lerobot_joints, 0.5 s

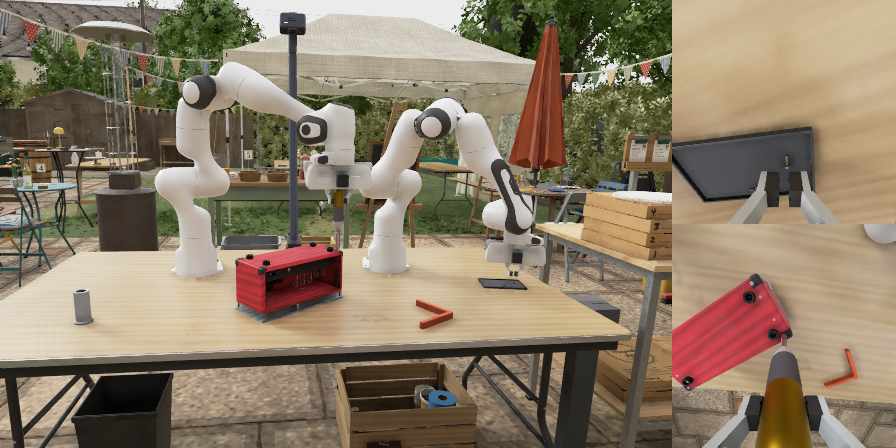R joints 22 7 36 113 -3 62 -127, 374 119 1079, -3 0 -100, -11 99 0, 34. L joints -18 30 -39 139 55 27 56, 271 774 800, 6 -2 -100, 34 94 0, 7. Camera 1767 -81 1281, -97 14 -19, 13 99 2
{"right_j1.pos": 22.0, "right_j2.pos": 6.7, "right_j3.pos": 35.6, "right_j4.pos": 113.4, "right_j5.pos": -3.3, "right_j6.pos": 62.1, "right_j7.pos": -127.1, "right_grip.pos": 42, "left_j1.pos": -17.8, "left_j2.pos": 29.9, "left_j3.pos": -38.7, "left_j4.pos": 138.6, "left_j5.pos": 55.1, "left_j6.pos": 26.8, "left_j7.pos": 55.8, "left_grip.pos": 9}

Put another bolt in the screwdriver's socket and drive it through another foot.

{"right_j1.pos": 22.0, "right_j2.pos": 6.9, "right_j3.pos": 35.5, "right_j4.pos": 114.3, "right_j5.pos": -3.4, "right_j6.pos": 61.0, "right_j7.pos": -127.1, "right_grip.pos": 30, "left_j1.pos": -19.2, "left_j2.pos": 31.0, "left_j3.pos": -37.2, "left_j4.pos": 138.0, "left_j5.pos": 57.3, "left_j6.pos": 26.5, "left_j7.pos": 54.8, "left_grip.pos": 11}
